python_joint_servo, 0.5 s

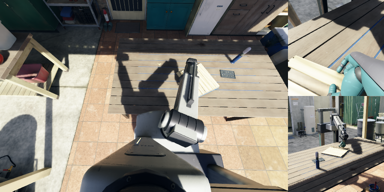R joints 22 71 130 -7 -95 -122, 482 -237 23, -23 -55 -80, -39 80 -45, 14, tips 17 22 106, 17 69 105, 7 33 70, -8 29 64, -17 31 57. Torso joints 690. Base. Camera 10 172 884, 36 1 -93, 3 -100 0
arm.servo_j([0.376, 1.231, 0.130, -0.116, -1.654, -2.137])
arm.gripper.move(0.014)
arm.move_thumb(0.017, 0.022, 0.106)
arm.move_index(0.017, 0.069, 0.105)
arm.move_middle(0.007, 0.033, 0.070)
arm.move_ring(-0.008, 0.029, 0.064)
arm.move_little(-0.017, 0.031, 0.057)
torso.move(0.690)
base.move(0.000, 0.000, 0.000)

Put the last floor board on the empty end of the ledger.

arm.servo_j([0.289, 1.193, 0.090, -0.317, -1.438, -1.911])
arm.gripper.move(0.000)
arm.move_thumb(0.016, 0.031, 0.102)
arm.move_index(0.019, 0.058, 0.100)
arm.move_little(-0.017, 0.031, 0.058)
